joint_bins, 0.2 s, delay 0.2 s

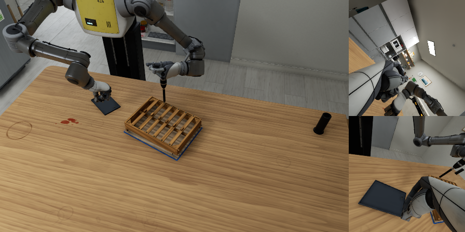R joints 84 18 -80 91 108 -63 -49, 501 149 839, 6 -12 -99, -67 74 -13, 0, tips 19 45 122, 20 56 123, 7 48 68, -11 47 60. L joints -14 42 38 120 138 -61 31, 419 383 1057, -5 -98 17, -99 3 -13, 0, tips 25 -83 120, 25 -85 101, 5 -35 63, -12 -32 58. Torso joints 663. Base. Camera 1395 764 1816, -66 -18 -73, -25 97 -1

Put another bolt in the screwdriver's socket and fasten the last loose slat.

130 136 119 147 96 147 169 0 128 128 128 128 128 128 128 128 128 128 128 128 128 128 128 128 128 128 128 0 128 128 128 128 128 128 128 128 128 128 128 128 128 128 128 128
